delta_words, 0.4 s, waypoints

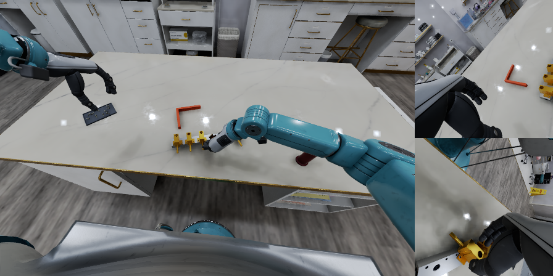R 31 468 318, -16 71 69, -75 37 -55, 38, tips 15 20 124, 21 73 125, 4 74 125. L -302 260 321, -1 100 0, -27 0 -96, 60, tips 15 -9 125, 21 -85 126, 4 -84 126. Base. Camera 533, 0 82 57, 100 0 0

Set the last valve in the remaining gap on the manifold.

R left 2 down 15 away 11 tipaway 0 open 1t500500500i500500500m501500500 L right 0 close 1t500499500i500500500m500500500 B500500500
